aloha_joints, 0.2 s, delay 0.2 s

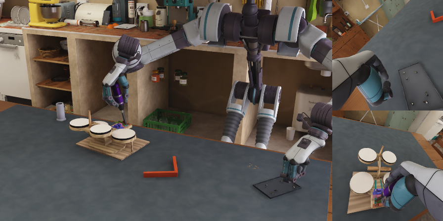R joints 54 60 -13 119 49 -102 68, 642 -427 949, -12 21 -97, 76 -61 -22, 25, tips 22 36 153, 33 80 154, 9 82 154. L joints 72 59 -47 96 66 -56 3, 781 362 830, 0 0 -100, -91 42 0, 0, tips 24 -44 134, 27 -72 136, 9 -54 93. Torso joints 420. Base. Camera 2017 472 1547, -84 -41 -37, -44 90 0
[1.253, 1.024, -0.812, 1.676, 1.153, -0.982, 0.055, 0.00, 0.024, -0.044, 0.134, 0.027, -0.072, 0.136, 0.009, -0.054, 0.093, 0.939, 1.047, -0.232, 2.069, 0.861, -1.782, 1.189, 0.21, 0.022, 0.036, 0.153, 0.033, 0.080, 0.154, 0.009, 0.082, 0.154, 0.420, 0.000, 0.000, 0.000]

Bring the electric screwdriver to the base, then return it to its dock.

[1.252, 1.024, -0.812, 1.677, 1.154, -0.982, 0.055, 0.00, 0.024, -0.044, 0.134, 0.027, -0.072, 0.136, 0.009, -0.054, 0.093, 0.942, 1.049, -0.228, 2.068, 0.867, -1.786, 1.187, 0.08, 0.024, 0.062, 0.145, 0.032, 0.069, 0.151, 0.009, 0.070, 0.149, 0.420, 0.000, 0.000, 0.000]
